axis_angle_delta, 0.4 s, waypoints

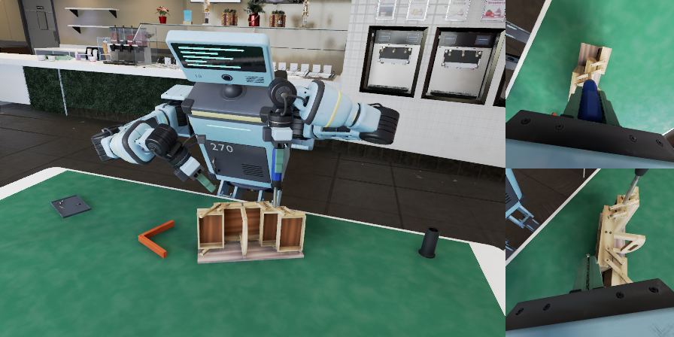R 430 43 941, -34 56 -76, 71 68 18, 2. L 413 245 1037, 0 0 -100, 91 42 0, 28. Base. Camera 1278 437 1386, -89 -27 -38, -31 95 3

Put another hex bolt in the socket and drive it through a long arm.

right position: -0.2 6.4 -0.6; rotation: -0.11 0.67 -0.73 16.7; gripper: 0.0
left position: 0.0 0.0 -0.5; rotation: 0.27 -0.95 -0.19 0.1; gripper: 0.0
base: 0.0 0.0 0.0
